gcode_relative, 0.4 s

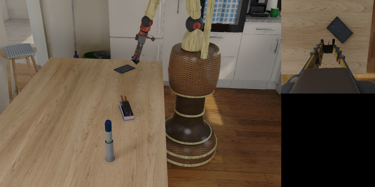R 452 59 146, 27 0 -96, 5 -100 2, 37. Base. Camera 336 2037 944, 3 -87 -49, -100 -5 1

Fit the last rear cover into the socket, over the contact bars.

G91 G1 X-0.9 Y33.4 Z2.0 A0.2 B3.1 C8.4 S27.1
